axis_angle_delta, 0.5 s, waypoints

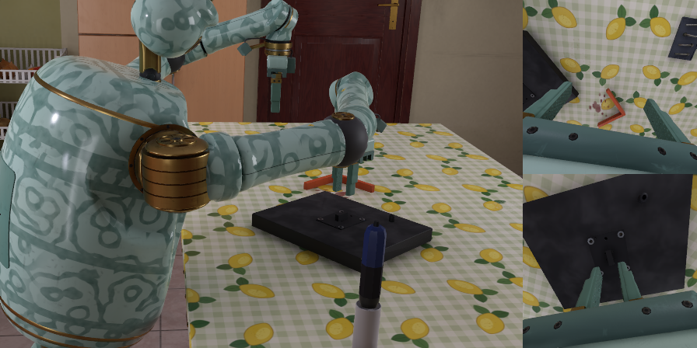R 593 55 112, 0 0 -100, 36 -93 0, 26. L 569 380 232, 0 0 -100, 40 92 0, 110. Base. Camera -173 -1228 617, 39 87 -31, 92 -39 4

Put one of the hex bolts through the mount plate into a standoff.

right position: -0.1 0.0 0.0; rotation: -0.43 -0.32 0.84 0.1
left position: 0.0 0.0 0.0
base: -0.1 1.6 -0.7
